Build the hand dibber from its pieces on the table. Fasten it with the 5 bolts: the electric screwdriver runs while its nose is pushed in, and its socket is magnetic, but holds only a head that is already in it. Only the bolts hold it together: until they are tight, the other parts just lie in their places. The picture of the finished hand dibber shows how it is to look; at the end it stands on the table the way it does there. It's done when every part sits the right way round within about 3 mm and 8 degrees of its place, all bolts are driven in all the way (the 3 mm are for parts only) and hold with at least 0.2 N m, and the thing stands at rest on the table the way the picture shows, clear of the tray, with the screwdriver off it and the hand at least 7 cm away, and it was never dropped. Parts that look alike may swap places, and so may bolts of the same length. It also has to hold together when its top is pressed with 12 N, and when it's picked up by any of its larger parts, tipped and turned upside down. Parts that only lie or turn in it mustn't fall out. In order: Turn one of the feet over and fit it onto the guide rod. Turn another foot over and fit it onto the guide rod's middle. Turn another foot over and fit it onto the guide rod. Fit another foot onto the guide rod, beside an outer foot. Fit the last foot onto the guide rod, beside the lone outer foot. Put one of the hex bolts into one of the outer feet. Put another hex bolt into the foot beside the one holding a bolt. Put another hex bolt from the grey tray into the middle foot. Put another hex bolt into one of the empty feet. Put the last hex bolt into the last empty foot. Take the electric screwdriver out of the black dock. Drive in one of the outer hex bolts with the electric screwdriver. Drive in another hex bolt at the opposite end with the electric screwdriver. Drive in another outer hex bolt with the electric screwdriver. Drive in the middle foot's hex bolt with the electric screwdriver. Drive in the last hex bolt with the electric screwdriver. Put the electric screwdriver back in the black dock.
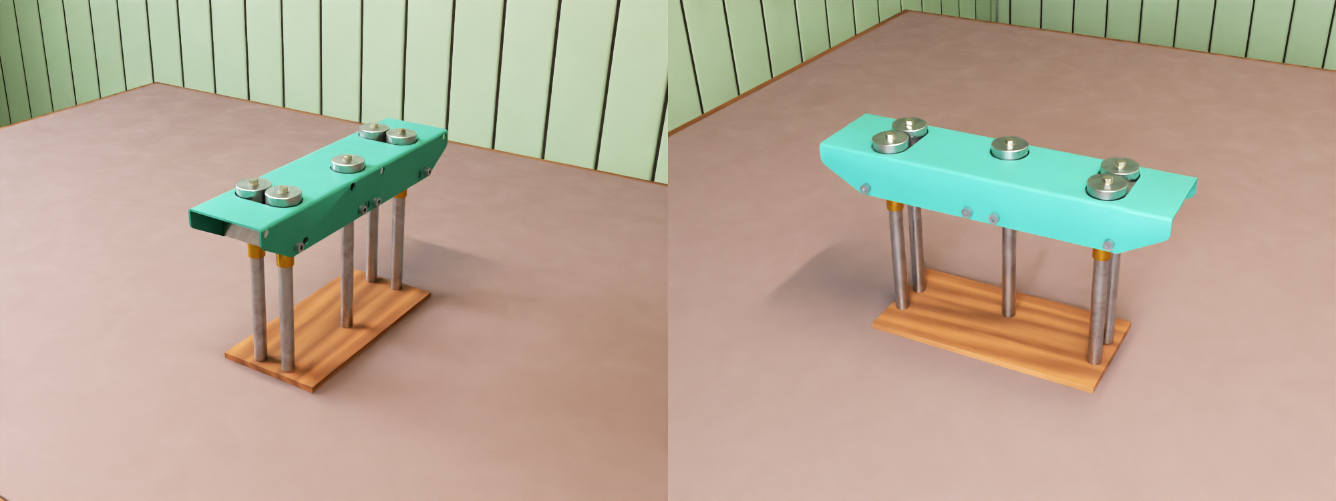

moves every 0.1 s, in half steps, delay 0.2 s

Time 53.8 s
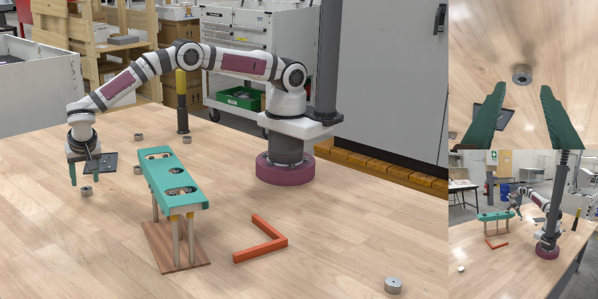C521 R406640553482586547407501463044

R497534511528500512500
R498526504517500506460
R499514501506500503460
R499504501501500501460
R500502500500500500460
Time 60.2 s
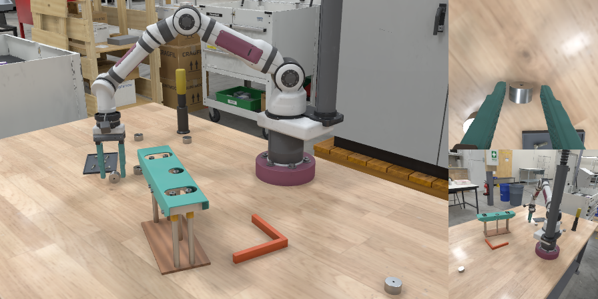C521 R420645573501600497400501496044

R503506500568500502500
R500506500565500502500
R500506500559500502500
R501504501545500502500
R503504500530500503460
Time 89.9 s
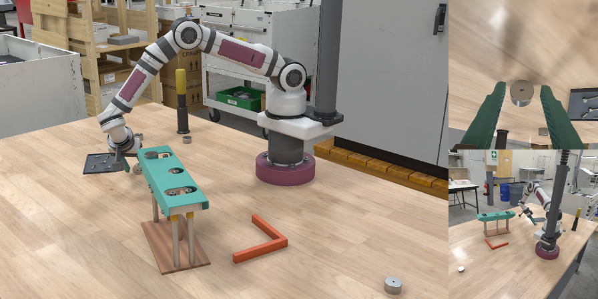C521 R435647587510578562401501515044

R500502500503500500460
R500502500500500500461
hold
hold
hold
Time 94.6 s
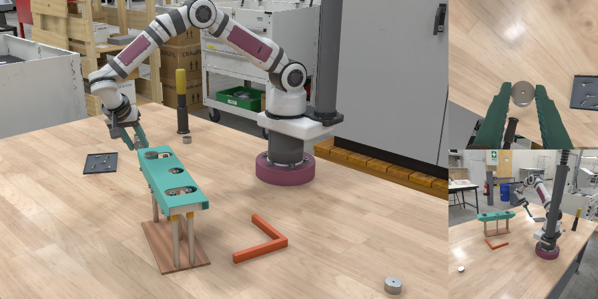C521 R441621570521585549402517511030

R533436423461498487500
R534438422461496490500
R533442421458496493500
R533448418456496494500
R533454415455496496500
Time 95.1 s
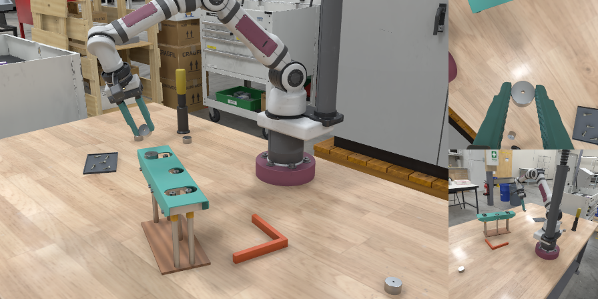C521 R449604551529594520404529500030

R534460414453498497500
R534466411452498501500
R536474409452498504500
R536482409453500505500
R536492409453500508500
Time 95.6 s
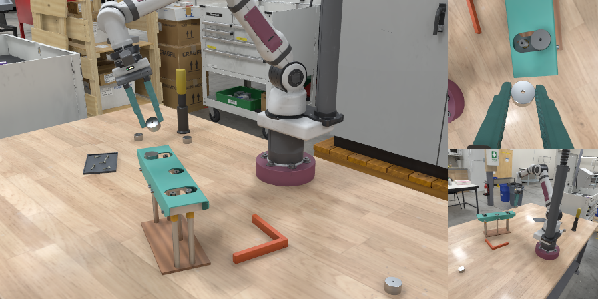C521 R457593529530594483405528485030

R536502409454502510500
R536512412456504511500
R534520416460504513500
R532528426463504513500
R526532440470506512500
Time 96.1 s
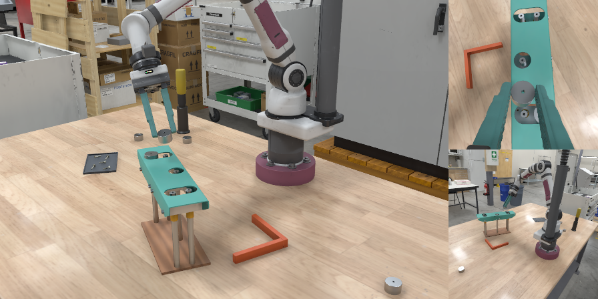C521 R467592506524582448404513477030

R514534465483504508500
R506528486493502504500
R502516496
hold
hold
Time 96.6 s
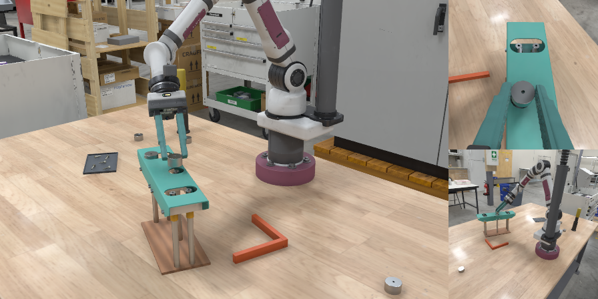C521 R473600493515571431402500478030

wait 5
R500502500
R501506499
R501508499
R500506500
R500504500
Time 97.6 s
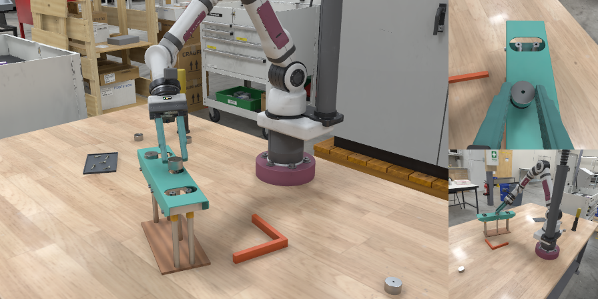C521 R473601493515571431402500479030

R500504500
R500506500
hold
R500504500
R500506500
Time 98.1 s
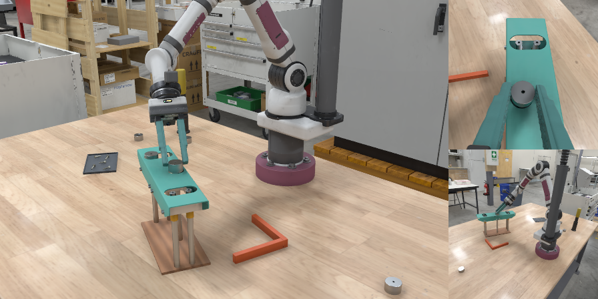C521 R473602493515571431402500479030

R500508500
R500506500
R500504500
R500504500
R500506500
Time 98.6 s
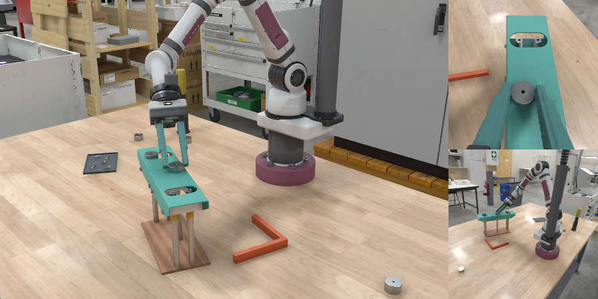C521 R473604493515571431402500478030

R500506500
R500504500
R500504500
hold
hold
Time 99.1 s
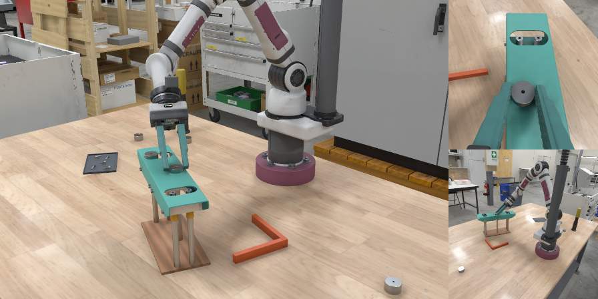C521 R473605493515571431402500479030

R500500500
hold
hold
hold
hold
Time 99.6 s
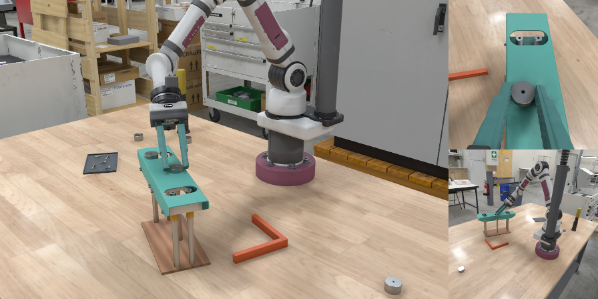C521 R473605493515571431402500479030

hold
R500500500500500500514
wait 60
R500496500
R498484504
R495470513503500500500
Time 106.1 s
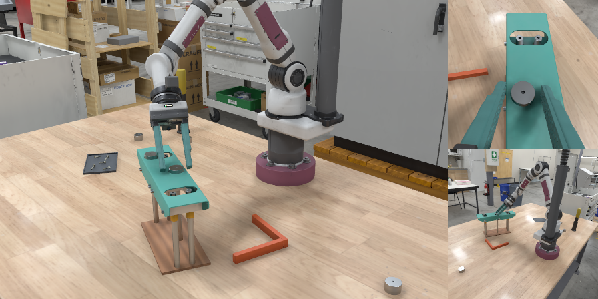C521 R473605493515571431402500479044

R489462538507500502500
R481460564513502505500
R477466584517502506500
R474474595520502506500
R471478601521500505500
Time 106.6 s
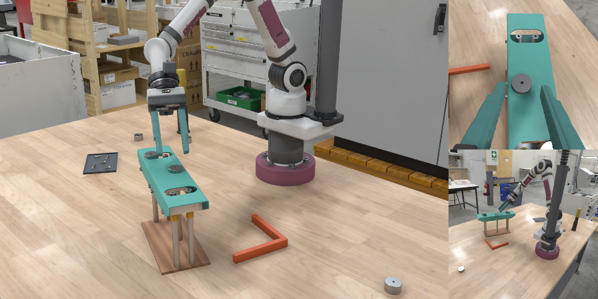C521 R471597500513574434402499479044

R469482602521502505500
R469488602524502505500
R469490602524502505500
R469494602524502505500
R471496601524504505500
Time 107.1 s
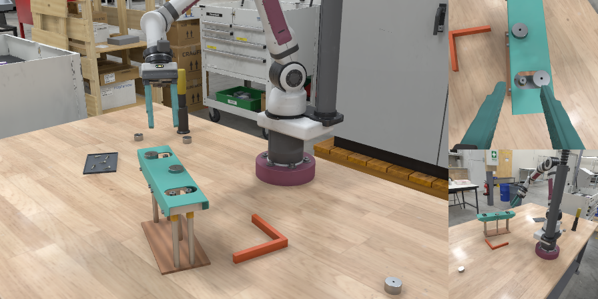C521 R463592526508584447402497481044

R471500601524504505500
R469504602524502505500
R469508602525502504500
R471512601525504504500
R471516601525504504500
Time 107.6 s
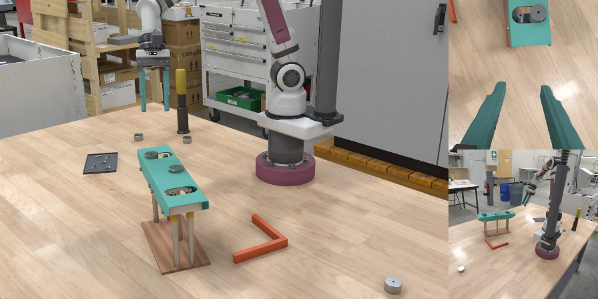C521 R456591552503593464402496483044

R469520602525504504500
R469522602525504504500
R471524601524504502500
R471528601524504502500
R471530598525504504500
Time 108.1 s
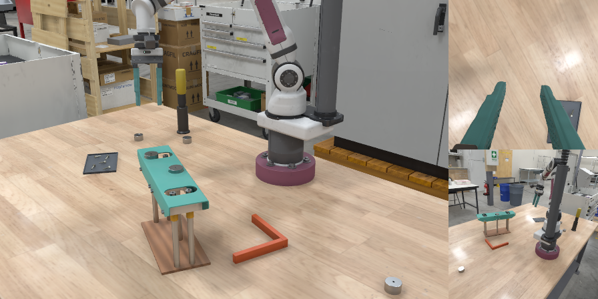C521 R448595577499599483401496486044

R472534599525504504500
R474536598524504502500
R472538597524504502500
R471540595524506502500
R473542594524504502500
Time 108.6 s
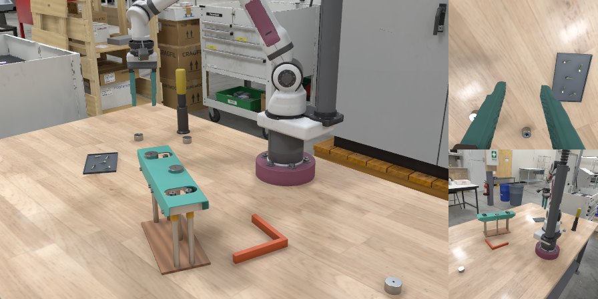C521 R441601600497600500401497488044

R473542591523504501500
R474544592523504501500
R474548592523504501500
R474552590523504501500
R474556590523504501500
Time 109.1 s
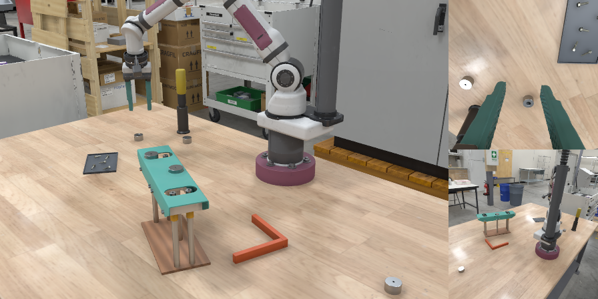C521 R434613626497598521400499492044

R474558587523502501500
R474560584521502499500
R478562573518502499500
R482562557515502502500
R489554535510500502500
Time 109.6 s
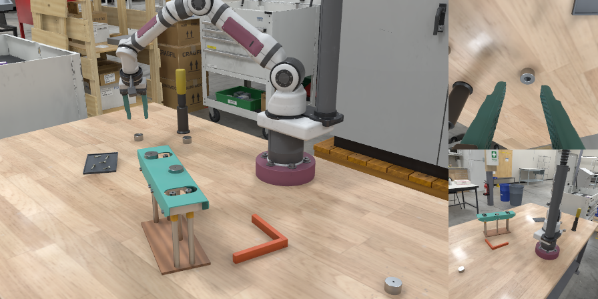C521 R427627649499592538400501496044

R495540515
R500522503503500500500
hold
R499502499
hold
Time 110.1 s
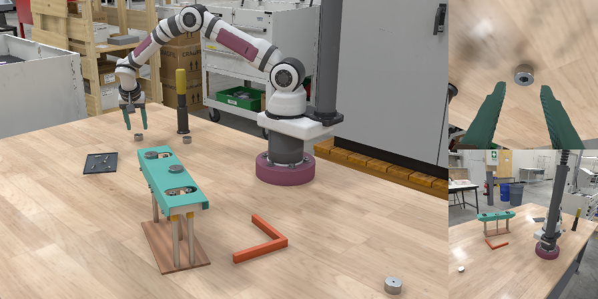C521 R425638657500589545400502497044

hold
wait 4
R500506506510500502500
R501512510523500501500
R502524514534500501500
R499534517540500501500
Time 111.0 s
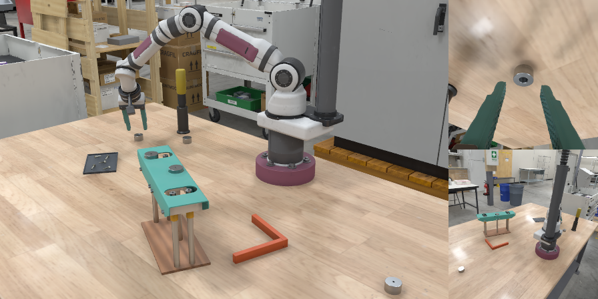C521 R425639658499588547400501497044

R498536513534498501500
R498530507523498501460
R498520504511500500460
R499508501504500502460
R500500500501500501464
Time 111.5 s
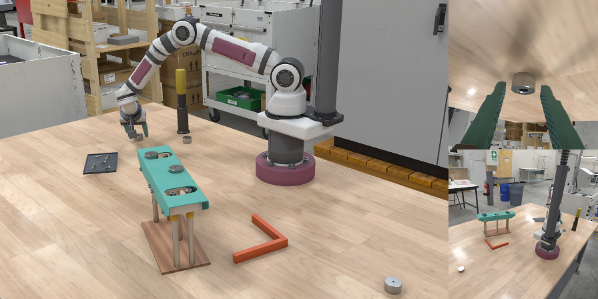C521 R425646661498572569400501496044

hold
hold
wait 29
R500492494497500497500
R500480489493502496500
R507470472482508489500
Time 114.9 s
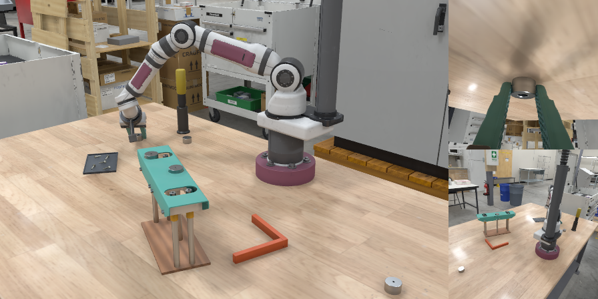C521 R425647661498571571400501497030

R513468447468514480500
R517470424453518476500
R522476412443518474500
R522480406439518478500
R520484405437518482500
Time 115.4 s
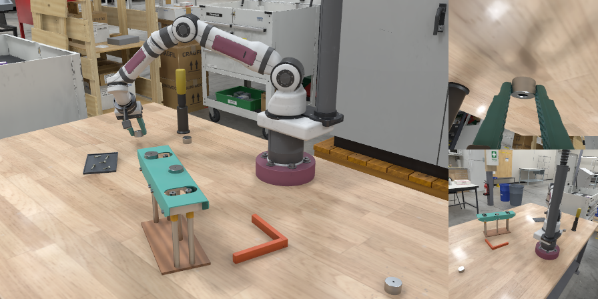C521 R427641651513583554401513504030

R519488403437518488500
R518492402437520493500
R519496400438522501500
R521498402440522506500
R521502402444524511500
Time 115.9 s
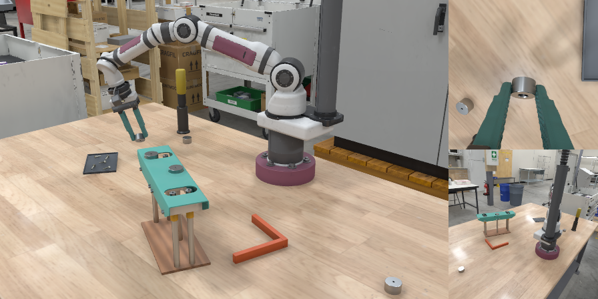C521 R432637626529596501405529508030

R521506402447526516500
R521510402454528521500
R520512405458532525500
R519516406465534527500
R518518407472534529500
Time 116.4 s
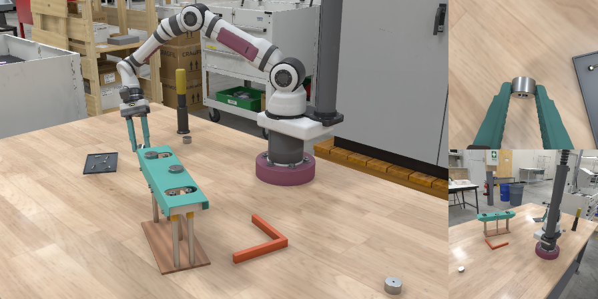C521 R436638603516588456404524514030

R519522414479534528500
R518526423485532525500
R516528444492524518500
R511526468497516511514
R508518485
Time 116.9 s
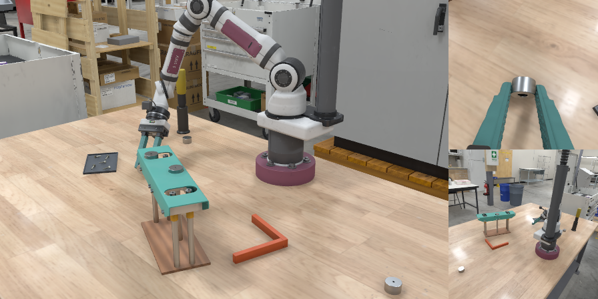C521 R441643578475572436408504540030

hold
R501502499
hold
hold
hold
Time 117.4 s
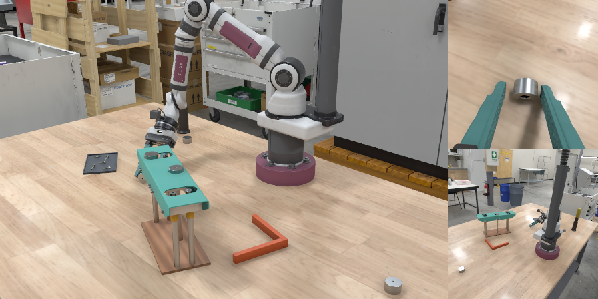C521 R442647573467570437411500546044

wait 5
R500500500501500499500
R500498500510500493500
R499496499523500487500
R500496497538500479500
R499496496548500475500
R497494497551500472500
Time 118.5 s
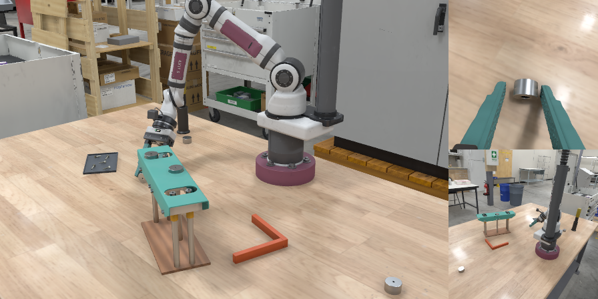C521 R442646573471576442411501546044

R496494496551500472500
R494496497553502472500
R496500498556502472500
R499502501558502471500
R497502503559502470500
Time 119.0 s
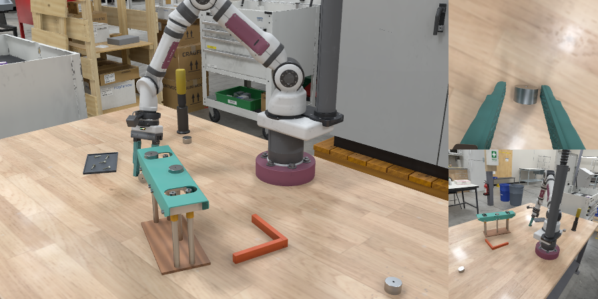C521 R442646572493598481411502546044

R497504503562502470500
R498506504562500470500
R500508503558500471500
R500508503555500471500
R501508501543500476500
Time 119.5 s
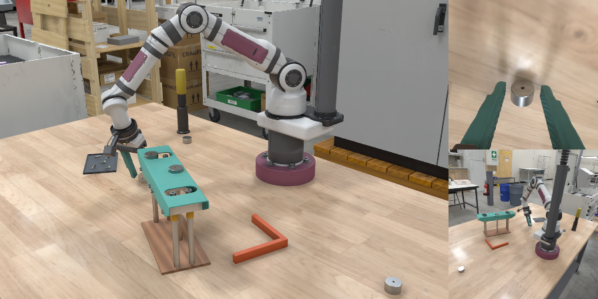C521 R441646572519592533412501547044

R504506502530500483460
R504504502517500489460
R501502501509500495460
R501502501501500499461
hold
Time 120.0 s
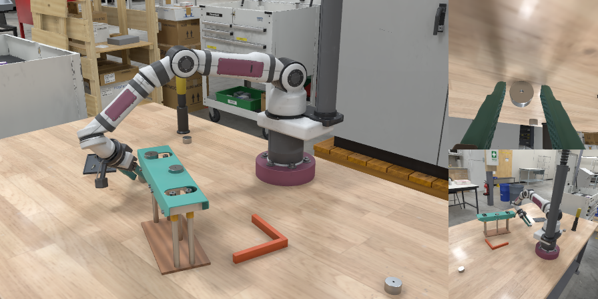C521 R441647572534571561412500548039

hold
hold
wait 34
R500498500
R501486499
R500468494497498500500
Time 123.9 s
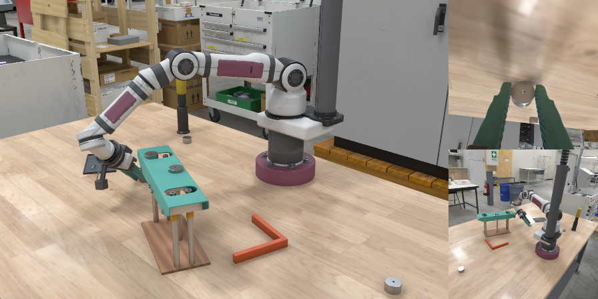C521 R441647573534571562412500548030

R498444480492496497500
R494428464483494494500
R492420450473492492500
R491416440468490492500
R493416433465488492500
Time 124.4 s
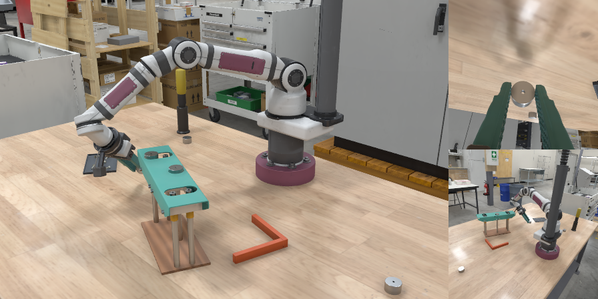C521 R440637569533574558411505545030

R493418430465486492500
R496420428463486493500
R497424423462488494500
R500428421461488496500
R503430418459488497500
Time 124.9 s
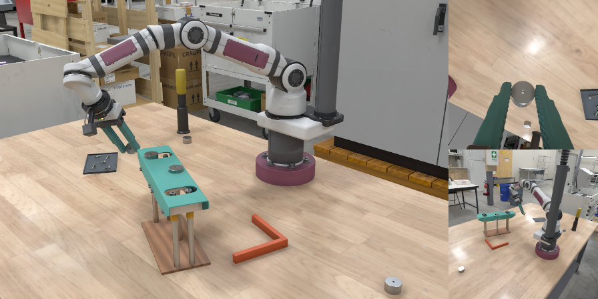C521 R438616552533587537407522530030

R509436418458488498500
R512442416456488500500
R516448411456490503500
R519450409455492504500
R525458406456492505500
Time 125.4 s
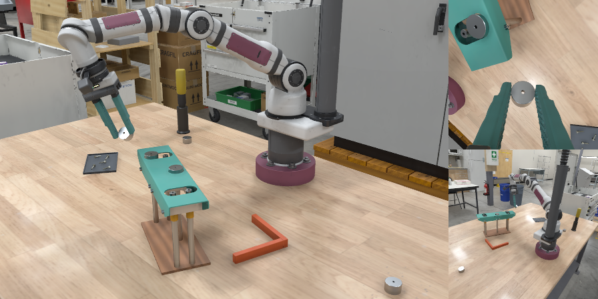C521 R439598531532594507406531510030

R529464405457494507500
R535474405459496508500
R539482407459498511500
R544492407460500513500
R549500408461502511500
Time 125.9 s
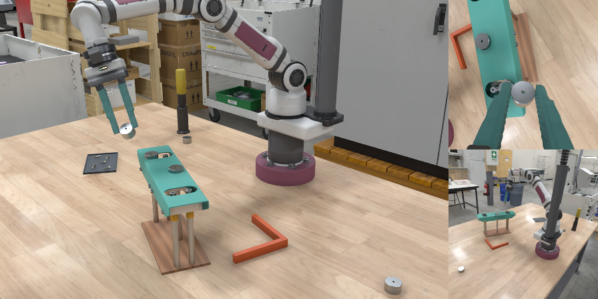C521 R446589507527593474404526492030

R553508413464504511500
R555514416467506512500
R558520419470506512500
R561526422473506512500
R558532430477508510500
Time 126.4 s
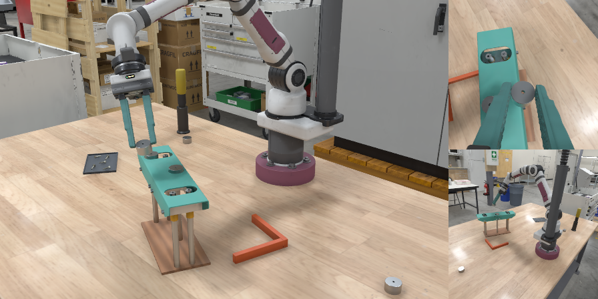C521 R459589484517582446402512487030

R550536442480508508500
R531536466486506505500
R516534485
R507522496499500501500
hold
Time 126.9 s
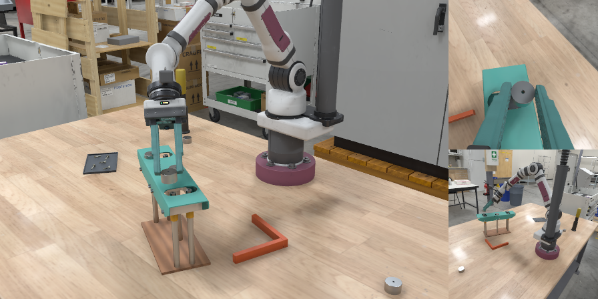C521 R472597468507571430400501491030

hold
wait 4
R500502500
R500504500
R500506500
R500506500
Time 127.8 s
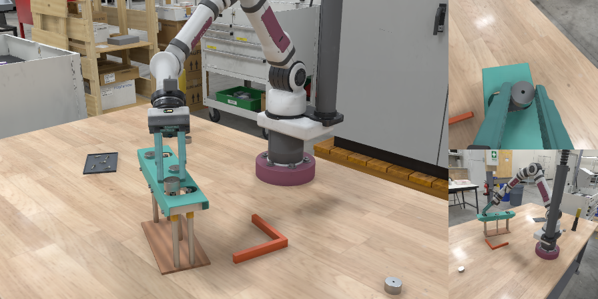C521 R473600467506571430400500491030

R500506500
R500506500
hold
R501504501
R501504501
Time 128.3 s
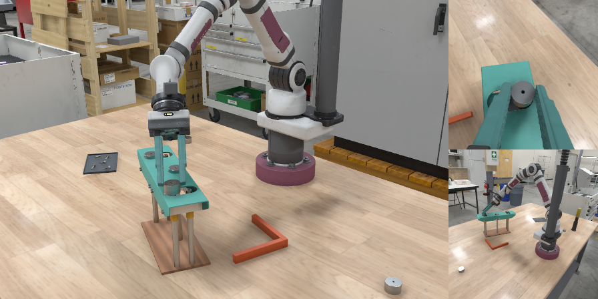C521 R473602467507571430400500491030

R501506501
R500508500
R500510500
R500500500500500500500
hold
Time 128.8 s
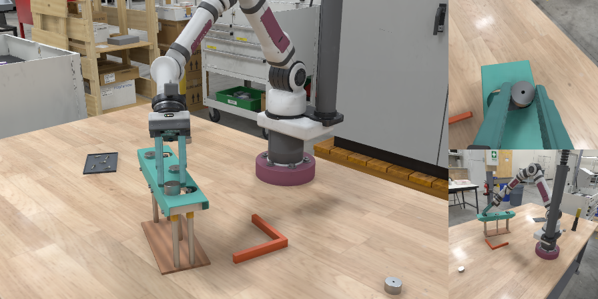C521 R473602467506570429400500491030

hold
hold
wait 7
R499502501
R500504503
R500506503
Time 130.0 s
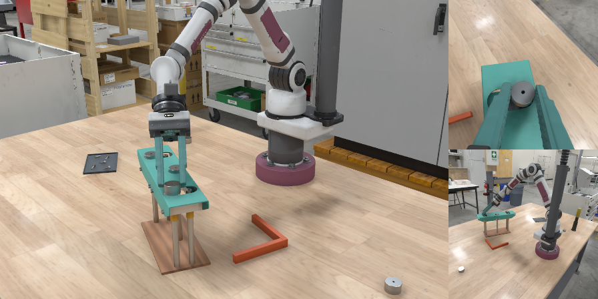C521 R473602467506570429400500491030

hold
hold
R499500499
R499502499
R499504499
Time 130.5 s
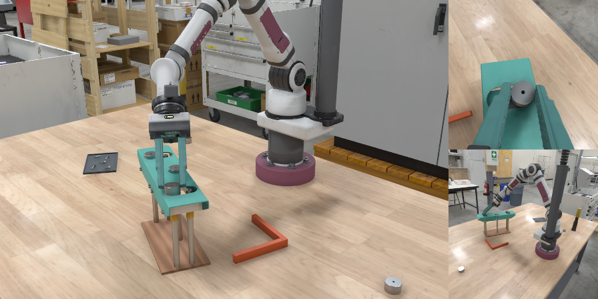C521 R473603468506570429400500491030

R500504497
R501504499
R501504499
R500504500
R500504500
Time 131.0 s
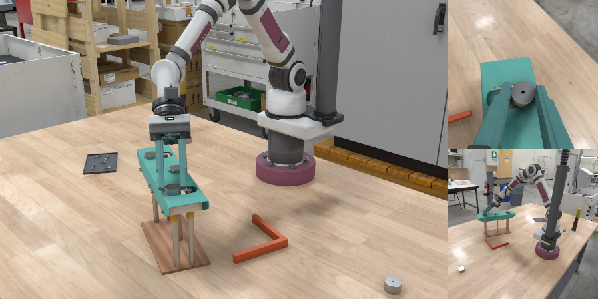C521 R473604468506570429400500491030

R500506500
R500506500
R500506500
hold
hold
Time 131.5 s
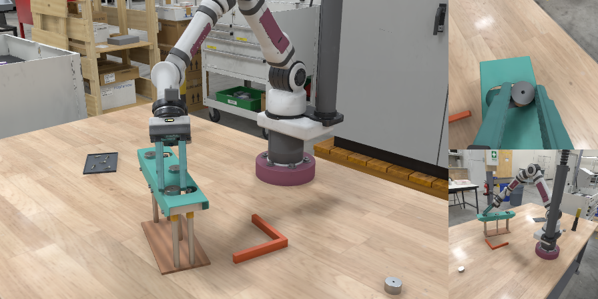C521 R473605468506570429400500491030

hold
hold
hold
hold
R500504500
R500502500501500499515
R500502500501500499514
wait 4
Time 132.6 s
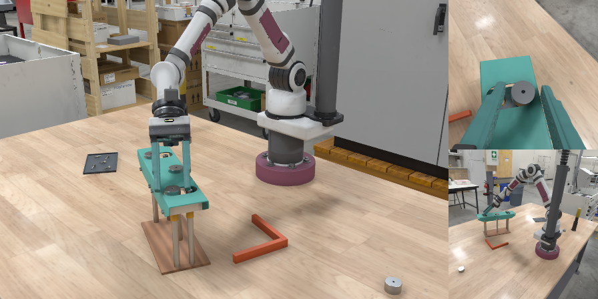C521 R473605468507570429400501491045

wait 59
R500496500
R504484499501498501500
R514468498501494501500
R541462492504480502500
R568464486508466500500
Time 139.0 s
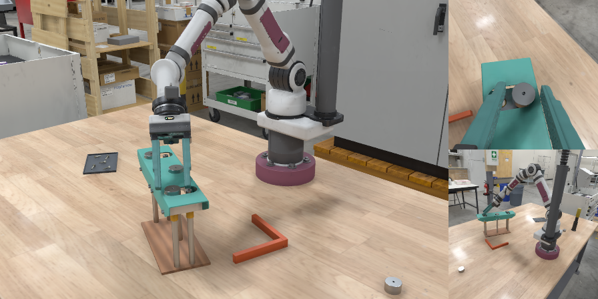C521 R474603467507571430400500490044

R588472483513456502500
R598480482514452503500
R604488480514450506500
R606496478515450508500
R604504480515452508500
